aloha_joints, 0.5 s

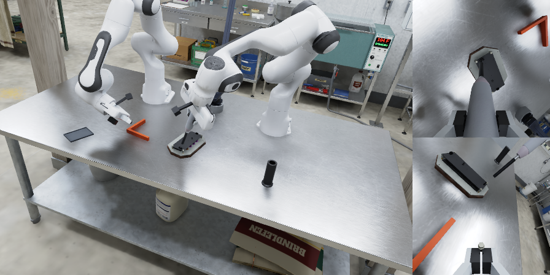R joints 16 25 -22 136 81 78 -16, 504 -246 106, 0 92 -40, 79 25 56, 2. L joints -45 33 75 122 -13 51 1, 538 77 232, -20 -31 -93, -53 -76 37, 32. Camera 1554 473 842, -80 -26 -54, -36 93 8
[-0.789, 0.574, 1.309, 2.134, -0.227, 0.891, 0.023, 0.40, 0.277, 0.433, -0.383, 2.367, 1.409, 1.369, -0.285, 0.02]

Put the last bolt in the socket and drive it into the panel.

[-0.455, 0.476, 1.229, 1.963, -0.300, 0.992, 0.277, 0.00, 0.238, 0.504, -0.314, 2.359, 1.511, 1.524, 0.098, 0.00]
